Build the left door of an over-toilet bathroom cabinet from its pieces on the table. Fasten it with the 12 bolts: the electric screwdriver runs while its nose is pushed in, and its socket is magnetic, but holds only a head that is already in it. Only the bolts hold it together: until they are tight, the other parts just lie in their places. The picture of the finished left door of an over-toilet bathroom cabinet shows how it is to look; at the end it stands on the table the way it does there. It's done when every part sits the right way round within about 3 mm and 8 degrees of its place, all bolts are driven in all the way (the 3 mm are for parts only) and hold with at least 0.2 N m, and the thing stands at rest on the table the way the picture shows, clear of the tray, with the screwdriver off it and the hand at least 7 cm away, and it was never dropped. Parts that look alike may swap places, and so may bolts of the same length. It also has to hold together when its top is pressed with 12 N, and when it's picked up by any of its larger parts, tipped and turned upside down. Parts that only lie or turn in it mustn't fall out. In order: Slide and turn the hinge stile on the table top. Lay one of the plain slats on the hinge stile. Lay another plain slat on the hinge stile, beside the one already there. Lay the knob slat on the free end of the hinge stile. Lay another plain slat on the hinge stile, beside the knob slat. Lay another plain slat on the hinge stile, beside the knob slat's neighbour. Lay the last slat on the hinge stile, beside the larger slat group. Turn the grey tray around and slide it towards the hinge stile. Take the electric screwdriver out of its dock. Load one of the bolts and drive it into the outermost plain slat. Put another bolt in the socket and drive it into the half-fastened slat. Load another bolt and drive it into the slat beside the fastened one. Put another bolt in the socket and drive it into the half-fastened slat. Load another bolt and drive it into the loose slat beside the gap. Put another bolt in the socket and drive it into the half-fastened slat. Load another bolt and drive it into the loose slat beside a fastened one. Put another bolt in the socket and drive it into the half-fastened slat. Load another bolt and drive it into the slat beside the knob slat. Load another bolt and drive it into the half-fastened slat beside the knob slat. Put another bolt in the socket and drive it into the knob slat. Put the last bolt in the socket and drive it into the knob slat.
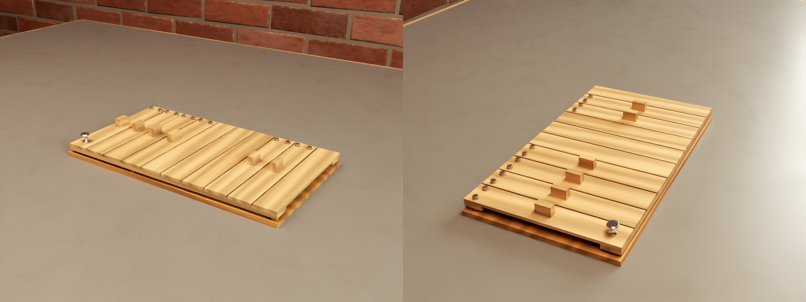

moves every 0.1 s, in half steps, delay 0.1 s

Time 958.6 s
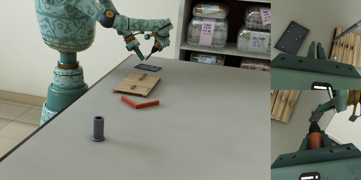C520 R543614746497569572447437557037e474569692 L526642773560579490487497401009e474595850

R499500483491500492500 L503508521500436512500
R498500482492500490500 L503508521500434512500
R499498480490500489500 L504508519498434511500
R499498480489500491500 L503508517496436509500
R500500481489498491500 L501508517495436508500
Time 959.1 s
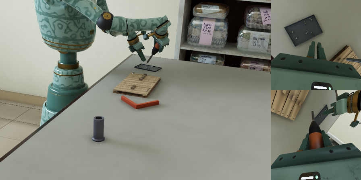C520 R543614741503576565441449563037e471572686 L527644780545586524550498414009e464605827

R500500478489498491500 L499508516495436508500
R498500477490500489500 L500508514492436509500
R497498479490500489500 L501506513491436506500
R497498479489500491500 L500502512490436505500
R497500479489498491500 L500502512491436503500e503490447
